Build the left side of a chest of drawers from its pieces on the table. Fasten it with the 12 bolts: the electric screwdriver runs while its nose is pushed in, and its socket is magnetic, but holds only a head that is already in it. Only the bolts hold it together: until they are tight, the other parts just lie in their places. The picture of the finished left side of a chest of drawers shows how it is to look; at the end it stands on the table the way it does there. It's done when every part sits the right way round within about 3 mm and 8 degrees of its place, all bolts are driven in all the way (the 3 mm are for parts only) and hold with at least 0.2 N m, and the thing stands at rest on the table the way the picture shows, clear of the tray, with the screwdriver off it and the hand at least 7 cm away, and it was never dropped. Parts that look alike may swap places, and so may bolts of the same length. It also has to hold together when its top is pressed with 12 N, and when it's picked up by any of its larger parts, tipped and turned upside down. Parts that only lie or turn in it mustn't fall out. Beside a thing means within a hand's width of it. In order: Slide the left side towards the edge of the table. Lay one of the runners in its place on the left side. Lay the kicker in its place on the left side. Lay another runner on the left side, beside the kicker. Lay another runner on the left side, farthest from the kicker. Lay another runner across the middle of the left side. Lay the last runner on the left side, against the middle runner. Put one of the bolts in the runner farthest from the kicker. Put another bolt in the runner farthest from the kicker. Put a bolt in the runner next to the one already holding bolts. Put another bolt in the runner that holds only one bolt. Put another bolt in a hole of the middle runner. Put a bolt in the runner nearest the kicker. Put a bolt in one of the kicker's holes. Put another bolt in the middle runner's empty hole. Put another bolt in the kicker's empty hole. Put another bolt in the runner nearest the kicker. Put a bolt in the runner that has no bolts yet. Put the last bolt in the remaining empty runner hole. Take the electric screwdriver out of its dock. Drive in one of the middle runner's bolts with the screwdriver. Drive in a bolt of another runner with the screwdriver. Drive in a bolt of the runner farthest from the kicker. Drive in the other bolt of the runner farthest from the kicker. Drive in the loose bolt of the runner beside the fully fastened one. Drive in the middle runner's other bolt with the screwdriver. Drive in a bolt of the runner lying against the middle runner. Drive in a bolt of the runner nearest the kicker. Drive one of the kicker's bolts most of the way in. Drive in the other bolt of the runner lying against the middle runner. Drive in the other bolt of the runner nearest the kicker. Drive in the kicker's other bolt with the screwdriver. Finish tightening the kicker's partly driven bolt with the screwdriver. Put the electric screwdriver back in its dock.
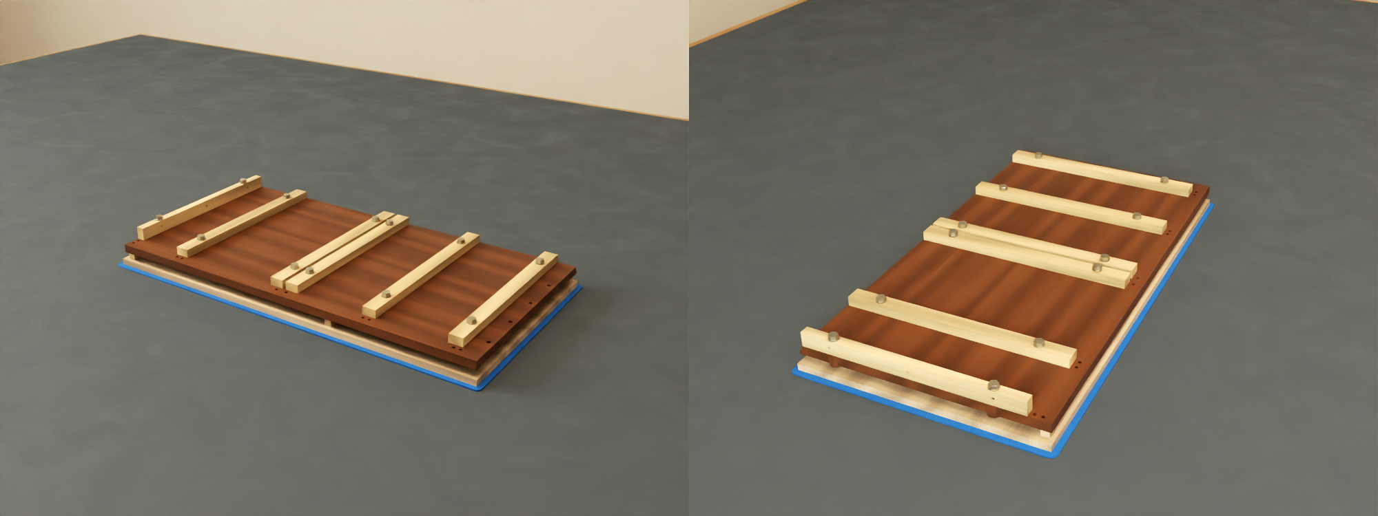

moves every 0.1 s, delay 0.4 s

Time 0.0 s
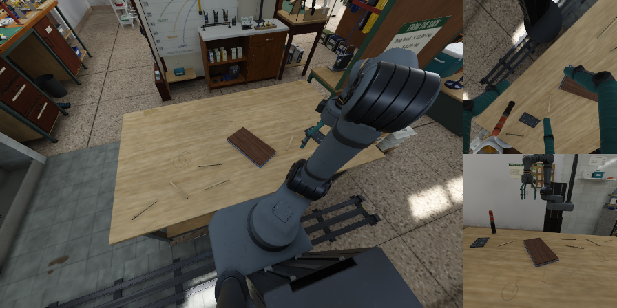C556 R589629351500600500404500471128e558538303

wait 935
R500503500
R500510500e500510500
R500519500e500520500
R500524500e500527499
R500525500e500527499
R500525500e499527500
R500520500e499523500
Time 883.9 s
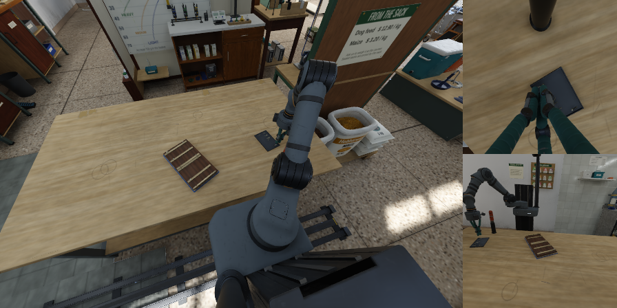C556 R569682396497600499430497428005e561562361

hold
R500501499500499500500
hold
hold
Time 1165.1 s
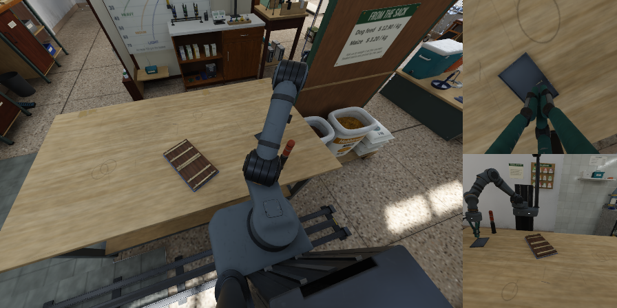C556 R562680408506600504578493562006e543565365

R509509508499466502500
R508511506499475502500
R507513504500485501500
R504509502500493501500
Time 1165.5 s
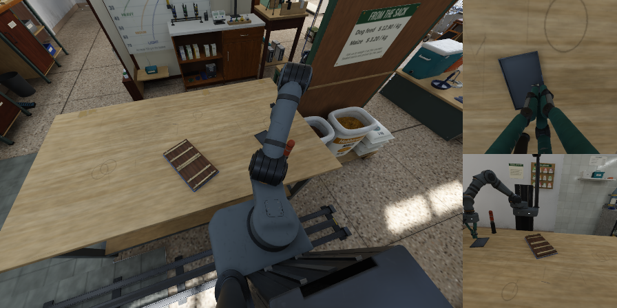C556 R565682411502600501536498593006e550569369

R501503501
hold
hold
hold
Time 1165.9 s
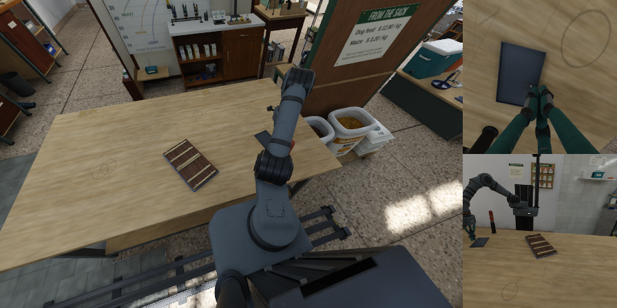C556 R569687413500600500504500600006e554574371

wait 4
R500502500
R500504500
R500505500
R500504500
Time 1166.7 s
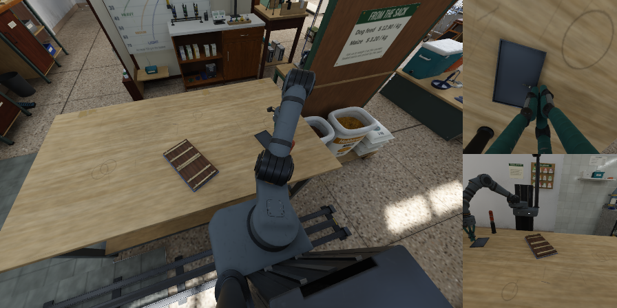C556 R569687413499600500503500600006e554574372

R500503500
R500500500
hold
hold
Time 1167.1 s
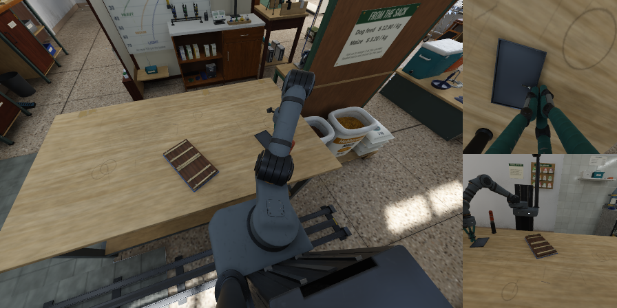C556 R569689413499600500504500600006e554575372

hold
hold
hold
hold
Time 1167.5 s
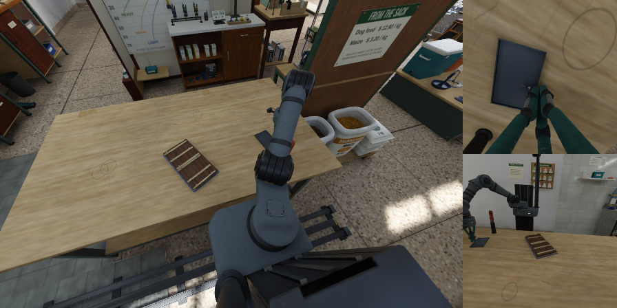C556 R569689413499600500504500600006e554575372

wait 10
R499499500
R498499499
R496499498
R496500497
R497500498
R497500498
R496501498
R496501498
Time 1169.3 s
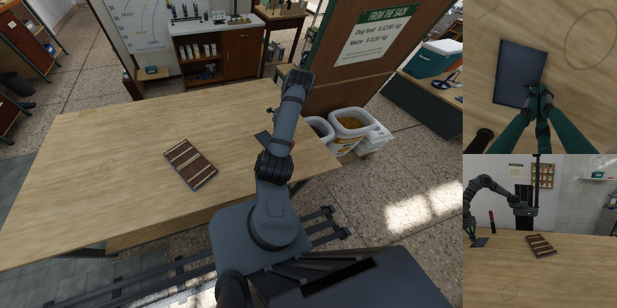C556 R567688412499600500503500600006e553574372

R498499499
R500496500
R501493500500501500506
R499490499500504499500
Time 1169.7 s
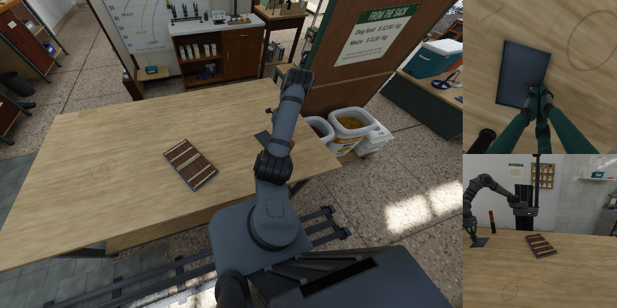C556 R566689411499600500503500600006e552574372

R496489496501511499500
R493491494501519499500
R492492493501526498500
R492493494501530498500
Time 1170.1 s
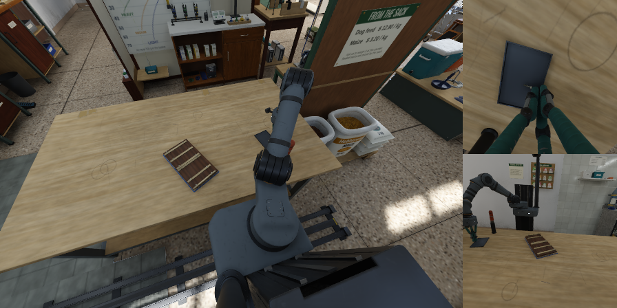C556 R566687411500600500505500600007e551572370

R491493494502532498500
R492494494502533498500
R492495495502532499500
R493496496502529499500
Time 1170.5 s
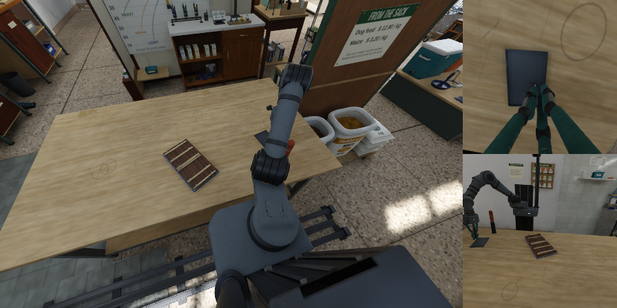C556 R563683409502600502535498594012e547567367

R495498496502525499500
R496499498501519499500
R498499499501512499500
hold
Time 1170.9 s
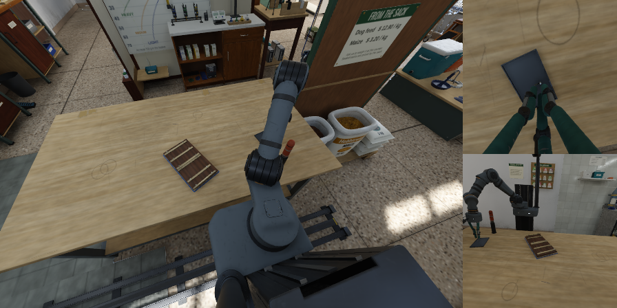C556 R559680406505600504577494563012e541564365

hold
hold
hold
hold
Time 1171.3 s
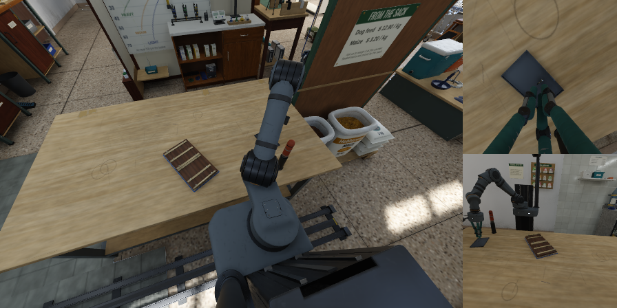C556 R558680406507600504588492547012e539564364

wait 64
R501501501
R502504502500499500500
R504509504500497500500
R506515507500497500500
R506517507500498500500
R503514504
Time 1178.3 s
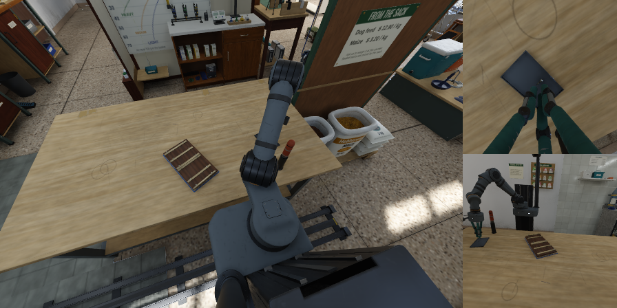C556 R559680406507600504588492547012e539564364

R500508501
R499503500500500500500
R500501500
hold
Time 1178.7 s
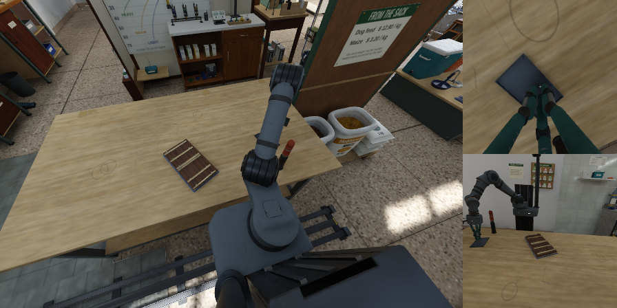C556 R561686408507600504586492550012e542569368

hold
hold
hold
hold
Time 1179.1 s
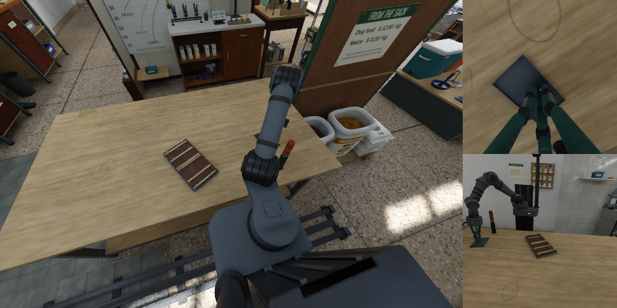C556 R561687408507600504586492550012e542570368

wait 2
R499501500
R499503500
R500504500
R501504500
R501504500
R500504500
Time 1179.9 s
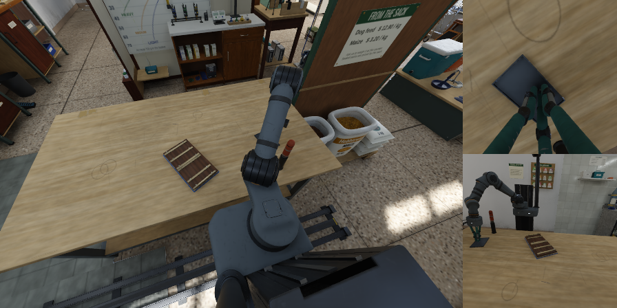C556 R561688408507600504586492550012e542570369

R500500500
hold
hold
hold
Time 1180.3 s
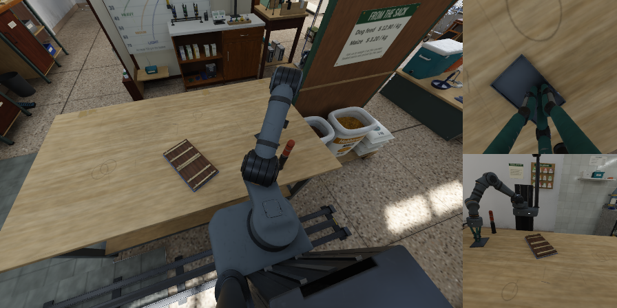C556 R561689409507600504586492550012e542571369

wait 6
R500500501500500500488
hold
hold
hold
hold
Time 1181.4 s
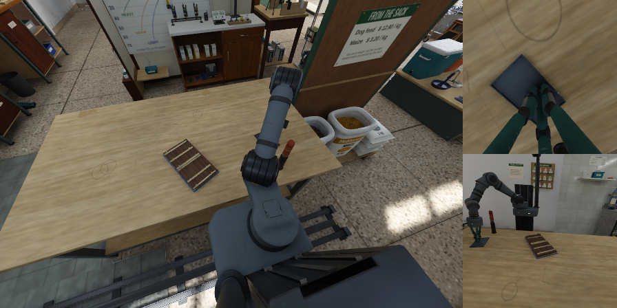C556 R561689408507600504586492550011e542571369

hold
hold
hold
hold
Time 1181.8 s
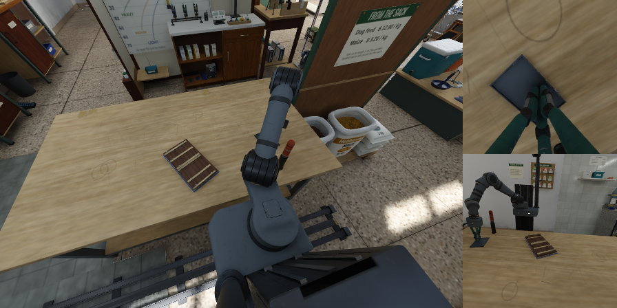C556 R561689409507600504586492550005e542571369

hold
hold
hold
hold
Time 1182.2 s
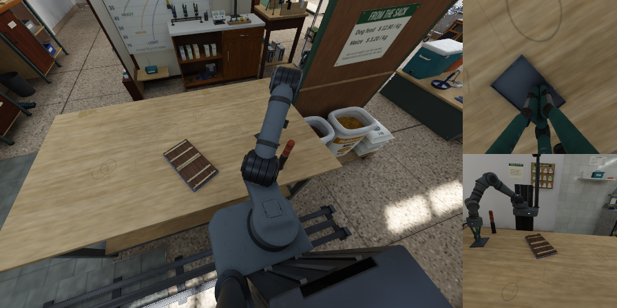C556 R561689409507600504586492550005e542571369

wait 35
R498494499
R496487498
R488481494500497501500
R478480490500494501500
R467482487499487502500
R460486484499478503500
R456490482500471504500
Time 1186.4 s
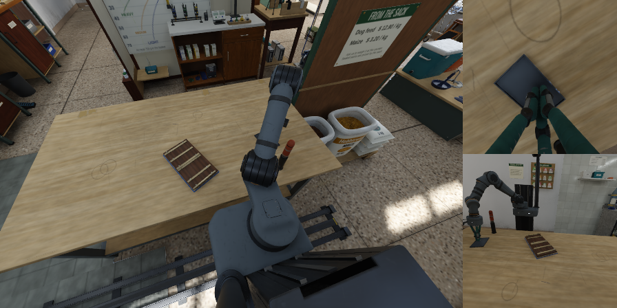C556 R558684407506600505585492552005e540567366

R455492481500469505500
R454493480501468507500
R455494480503468508500
R456495481505468509500
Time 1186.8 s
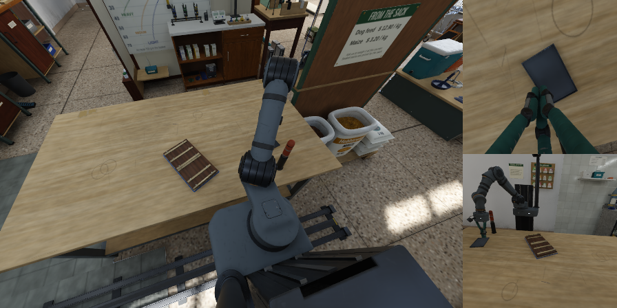C556 R543678401502600506567494574005e531559360

R455495482506468510500
R455496483507469511500
R456497482508471511500
R457498482510473511500
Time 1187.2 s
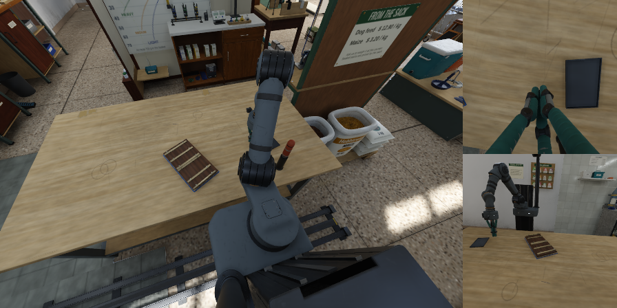C556 R523675393489599509526494596005e526553354

R457498482511474512500
R456499483512474513500
R456499483514475513500e492511497
R455498484517476514500
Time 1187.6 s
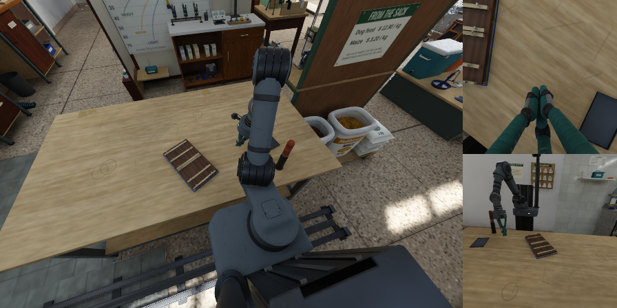C556 R504674385471595512484483597005e522551351

R453497482518477515500e493519493
R453497482519479515500
R453497481521480516500
R455497482522483516500e500533499
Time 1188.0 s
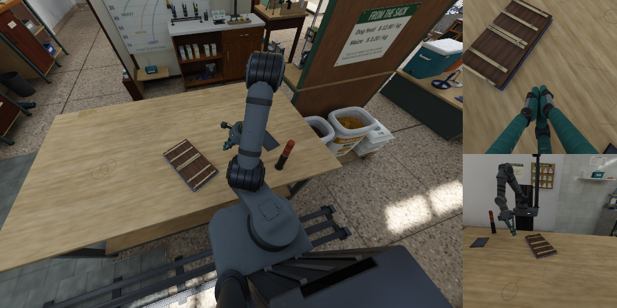C556 R485673377449584516456459580005e519554349

R456498482522485517500
R455500480522487518500
R455502480522489518500e496553508
R458506482519492516500
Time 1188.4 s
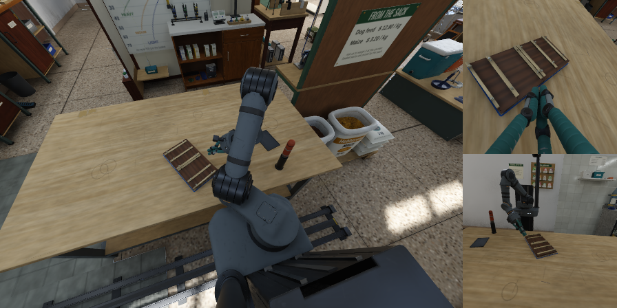C556 R465670369426565520450428548005e516564348

R462508483514495512500
R470512487509497507500
R481516491
R491514496
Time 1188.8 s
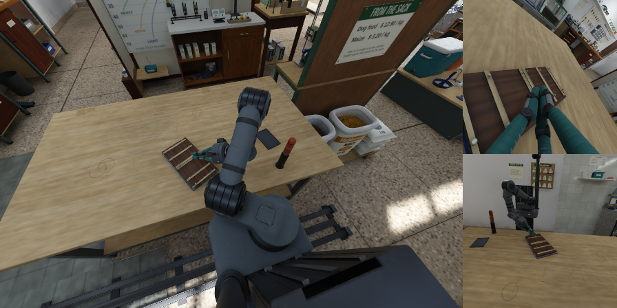C556 R443668360409535523468406513005e514581351

hold
R500502499
R500500499
hold
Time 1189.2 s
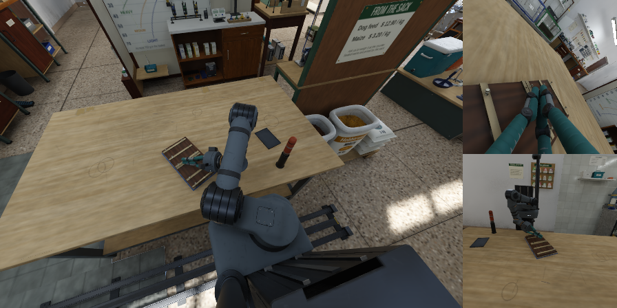C556 R436673357407529523472404507005e508594352

hold
hold
hold
hold
hold
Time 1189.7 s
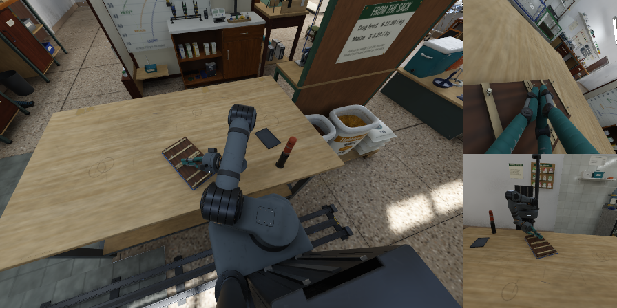C556 R436674357407530523471405507005e507594352

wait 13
R498501499
R495501498
R492501496
R490502495
R489503495
R490504495
R493505496
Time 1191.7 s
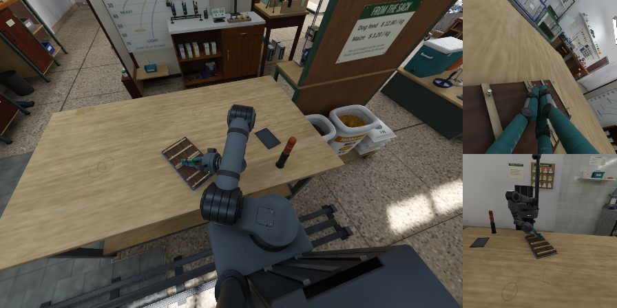C556 R435674357407530523471405507005e505594352

R495505497
hold
R499501500
hold
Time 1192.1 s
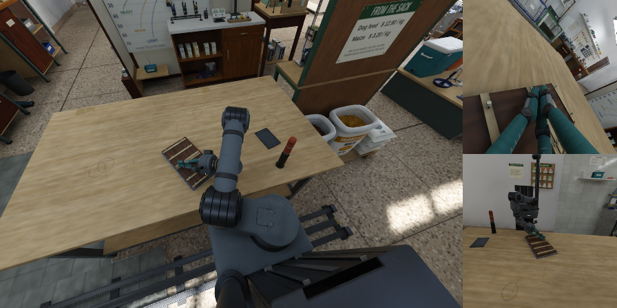C556 R430676354407530523471405507005e501596351

hold
hold
hold
hold
hold
